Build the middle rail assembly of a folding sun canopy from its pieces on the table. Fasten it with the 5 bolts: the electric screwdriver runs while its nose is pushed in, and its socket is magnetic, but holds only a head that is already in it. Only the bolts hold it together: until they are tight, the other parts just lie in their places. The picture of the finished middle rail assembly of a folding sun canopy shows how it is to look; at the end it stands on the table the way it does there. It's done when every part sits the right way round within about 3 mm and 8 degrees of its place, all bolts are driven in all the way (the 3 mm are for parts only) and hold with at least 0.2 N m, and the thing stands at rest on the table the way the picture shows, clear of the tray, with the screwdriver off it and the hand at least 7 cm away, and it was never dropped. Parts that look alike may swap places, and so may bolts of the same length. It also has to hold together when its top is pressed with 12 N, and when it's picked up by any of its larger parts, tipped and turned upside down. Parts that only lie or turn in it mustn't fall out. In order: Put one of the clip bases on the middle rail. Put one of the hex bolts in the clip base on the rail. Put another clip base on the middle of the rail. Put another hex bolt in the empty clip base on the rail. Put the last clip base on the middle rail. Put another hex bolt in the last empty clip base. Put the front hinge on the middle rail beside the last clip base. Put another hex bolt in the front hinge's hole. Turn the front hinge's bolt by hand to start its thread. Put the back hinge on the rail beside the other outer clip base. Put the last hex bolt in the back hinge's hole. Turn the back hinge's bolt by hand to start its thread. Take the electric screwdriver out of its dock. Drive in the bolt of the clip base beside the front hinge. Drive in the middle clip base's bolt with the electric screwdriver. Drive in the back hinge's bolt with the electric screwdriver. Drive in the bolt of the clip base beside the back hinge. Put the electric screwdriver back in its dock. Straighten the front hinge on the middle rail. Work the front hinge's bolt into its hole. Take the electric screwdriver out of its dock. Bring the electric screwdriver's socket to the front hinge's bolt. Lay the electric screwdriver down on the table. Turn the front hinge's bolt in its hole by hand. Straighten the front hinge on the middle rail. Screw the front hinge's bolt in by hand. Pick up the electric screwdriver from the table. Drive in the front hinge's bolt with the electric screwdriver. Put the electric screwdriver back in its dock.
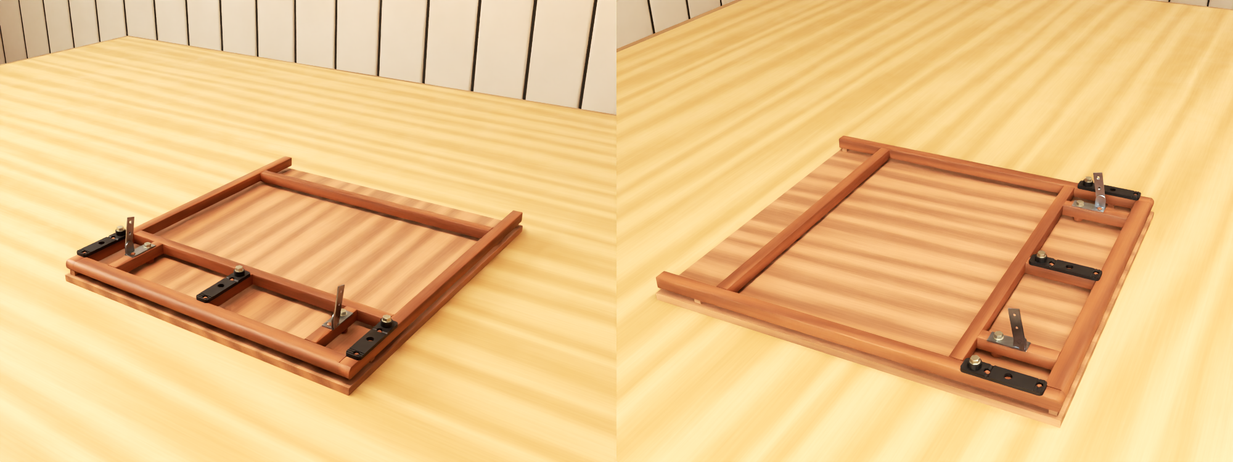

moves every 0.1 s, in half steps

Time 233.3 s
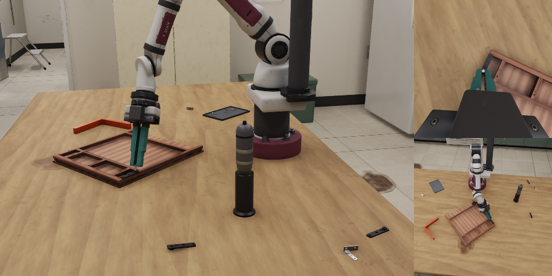C519 R456614530487590458406503534006

R502504500
R500506500
R500508500
hold
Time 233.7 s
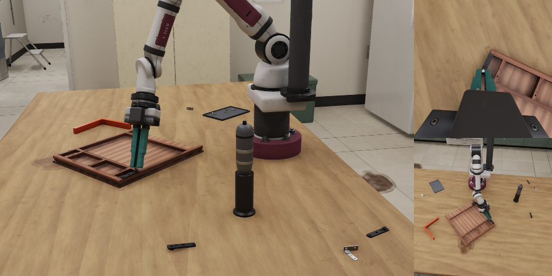C519 R456616530487590457406503534006

hold
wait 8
R500500500500500500507
hold
hold
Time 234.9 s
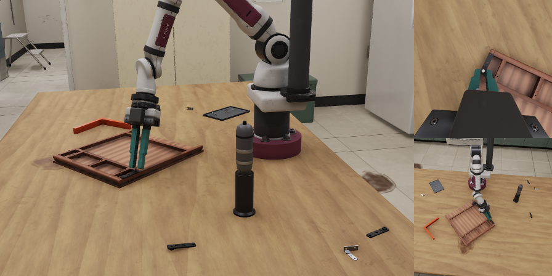C519 R456616530487590457406503534013

hold
hold
hold
hold
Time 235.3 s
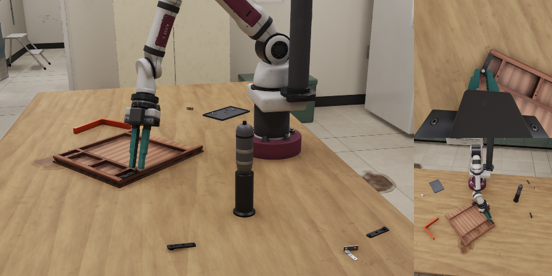C519 R456616530487590457406503534013

hold
hold
hold
hold
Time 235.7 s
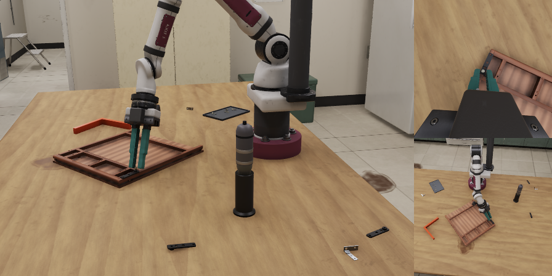C519 R456616530487590457406503534013

hold
hold
hold
hold
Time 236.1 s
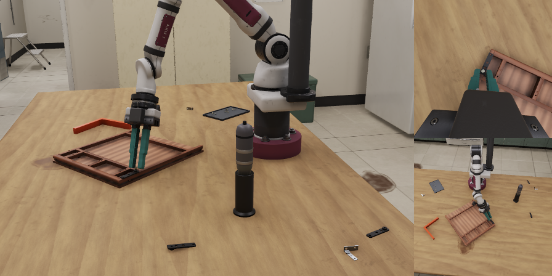C519 R456616530487590457406503534013

hold
hold
hold
hold
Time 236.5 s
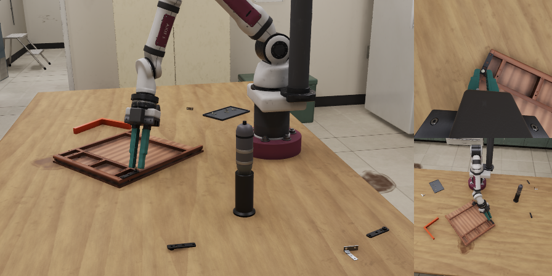C519 R456616530487590457406503534013

hold
hold
hold
hold
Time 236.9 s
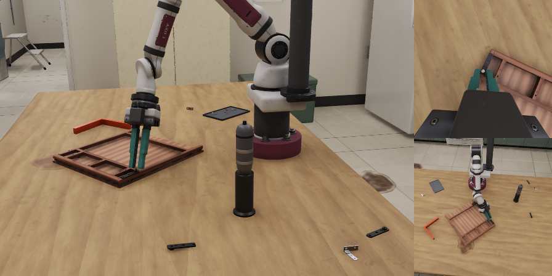C519 R456616530487590457406503534013

hold
hold
hold
hold
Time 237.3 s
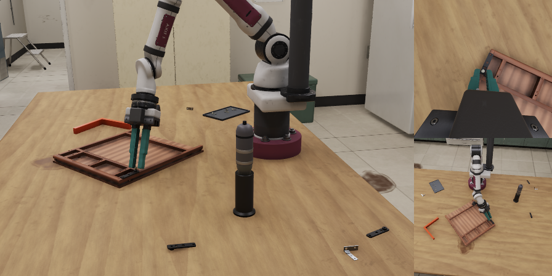C519 R456616530487590457406503534013

hold
hold
hold
hold
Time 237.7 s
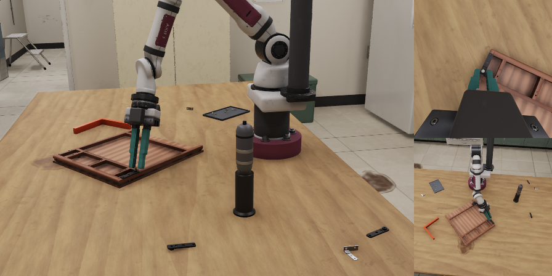C519 R456616530487590457406503534013

hold
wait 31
R502498502
R502492502
R502486500500500498500
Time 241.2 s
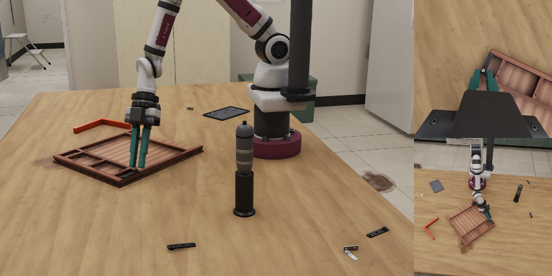C519 R456615531487590457406503534013

R503480497501502496500
R505478487502502490500
R509478469506504483500
R513482452511508478519
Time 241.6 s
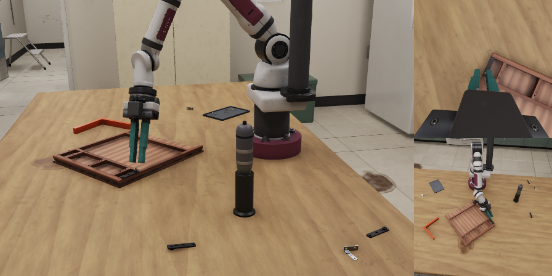C519 R457611527492591460407508536013

R518488432516510475500
R519494416522514474500
R519498408528518478500
R520500402530522484500
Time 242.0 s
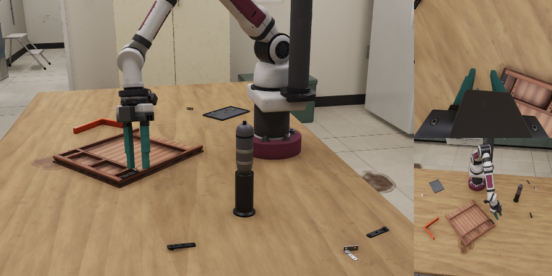C519 R461609511505596474413517547032

R523498401532526493500
R523498401530526503500
R523498399528528513500
R525498399522530521500
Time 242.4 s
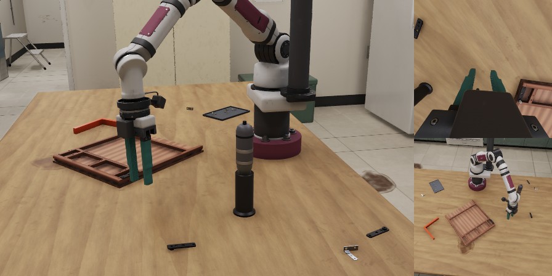C519 R465608490502600496424504564032

R527496399516530528500
R529496400508530535500
R535498401499530541500
R542500405490530545500
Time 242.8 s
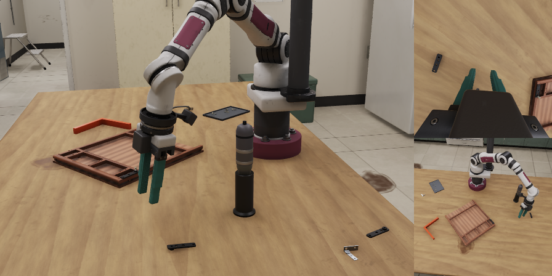C519 R471607469478597507441482579032

R549502413480528545500
R552506426470524542500
R554508445465520537500
R554514463462516530500
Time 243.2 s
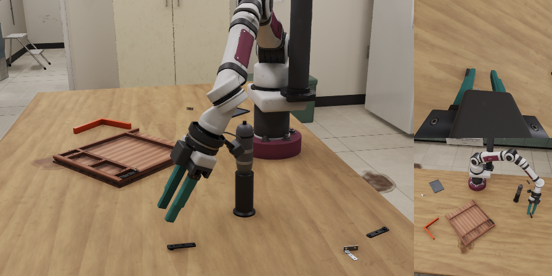C519 R482608454451587497463482591032

R549522476464512523500
R540530487470508516500
R528532494480504508500
R517530498489502504500
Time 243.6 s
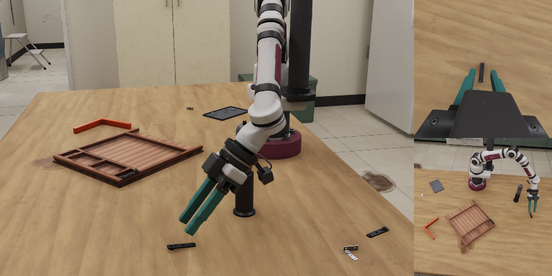C519 R490614450440578483470497595032

R508524500
R502516500
R500506500498500500500
hold
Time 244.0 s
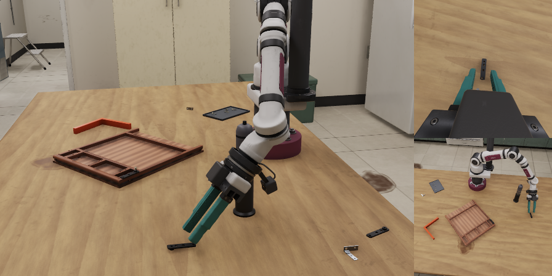C519 R491617450439577481470499595032

hold
hold
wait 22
R500502500500500500497
R498506500500502500496
